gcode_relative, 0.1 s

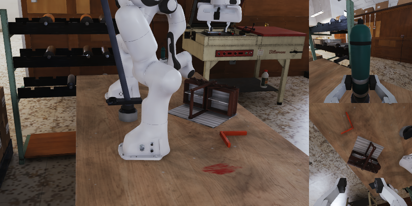R 400 -149 489, 1 0 -100, -87 50 -1, 52. L 363 690 158, -49 86 18, 87 49 0, 30. Camera -231 -1581 674, 22 91 -34, 98 -22 3

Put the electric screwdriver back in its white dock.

T2 G91 G1 X0.0 Y0.0 Z-1.0 A0.0 B0.0 C0.0 S1.5
